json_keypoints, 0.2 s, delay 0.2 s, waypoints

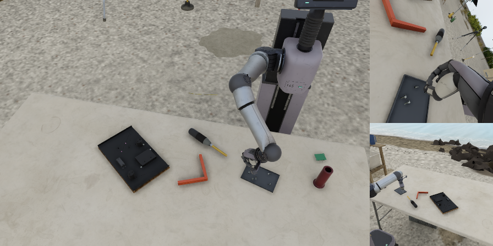R 500 -166 52, 4 9 -99, -69 -72 -9, 0, tips 15 34 90, 16 45 91, 6 37 57, -8 35 51. Base. Camera 1221 -280 1125, -64 -15 -76, -21 98 -1
{"arm": {"points": [494.8, -177.4, 171.5, 506.6, -159.2, 53.1, 492.8, -173.6, 51.2], "thumb": [15.4, 34.2, 89.9], "index": [15.7, 45.3, 91.1], "middle": [5.6, 36.9, 56.9], "ring": [-8.3, 35.0, 50.9]}, "base": [0.0, 0.0, 0.000]}

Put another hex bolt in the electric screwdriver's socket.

{"arm": {"points": [495.5, -200.1, 172.9, 500.7, -174.9, 55.3, 492.5, -193.0, 52.8], "thumb": [14.9, 35.2, 88.7], "index": [15.9, 43.4, 90.2], "middle": [5.6, 37.1, 56.4], "ring": [-8.3, 34.9, 50.3]}, "base": [-0.5, 0.4, 0.001]}
